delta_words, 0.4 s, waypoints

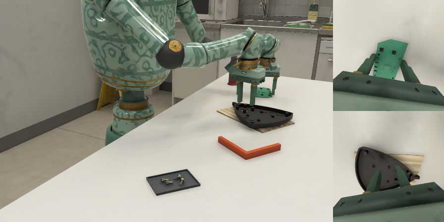R 282 378 1143, 4 100 4, -73 0 68, 39. L 435 439 1451, 0 100 0, -98 0 21, 69. Base. Camera 455, 0 34 94, 100 0 0

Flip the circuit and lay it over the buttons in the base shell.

R left 9 up 42 away 4 tipaway 10 ccw 11 tipright 17 open 28 L left 7 up 45 near 12 tipnear 3 ccw 7 close 10 B500500500
